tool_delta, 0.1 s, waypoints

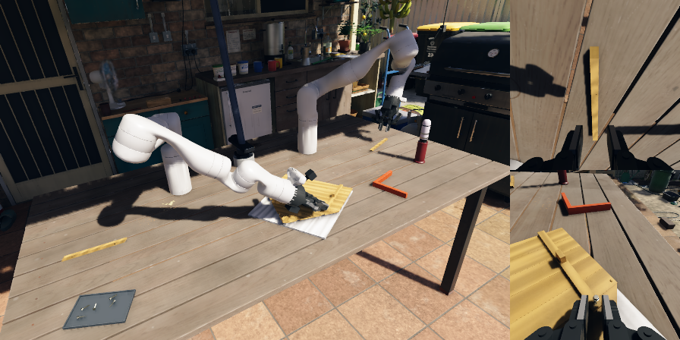R 182 596 863, 78 56 28, 36 -4 -93, 14. L 612 551 1448, -29 91 -31, 72 0 -69, 26. Camera 641, -3 46 89, 100 7 0

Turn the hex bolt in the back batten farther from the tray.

R501500501500496500508 L500500500500500500500
